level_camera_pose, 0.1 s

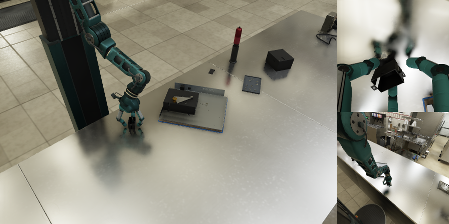R -179 909 881, 0 100 -1, 87 0 49, 58, tips 0 -37 152, 32 19 152, -32 19 152. Base. Camera 932, 0 69 72, 100 0 0
R455727470500600499587500549058t500500500i500500500m500500500 B500500500

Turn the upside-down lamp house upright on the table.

Rt500501500m501500500
